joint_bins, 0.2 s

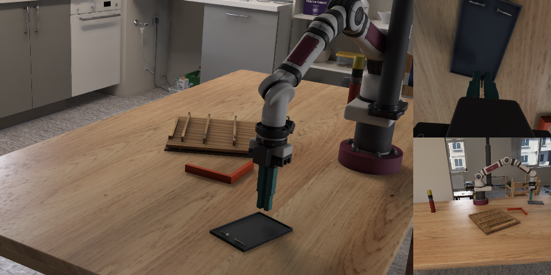R joints -79 58 68 -17 64 -20, 98 507 45, 0 0 -100, 99 -14 0, 6. Camera -309 1556 567, 44 -84 -32, -87 -49 6

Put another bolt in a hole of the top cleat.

128 128 128 127 129 175 18
